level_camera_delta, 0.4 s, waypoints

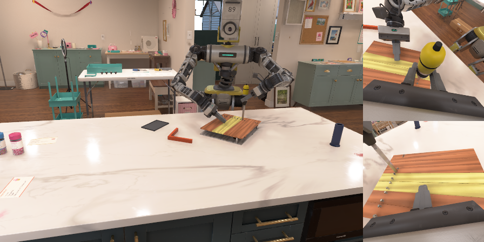R 253 505 1416, 78 58 -24, -30 0 -95, 0. L 372 391 1471, -66 64 41, 53 1 85, 31. Base. Camera 559, 1 34 94, 100 -2 0

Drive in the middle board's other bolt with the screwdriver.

R499503500500500501501 L500506500500500500490 B500500500
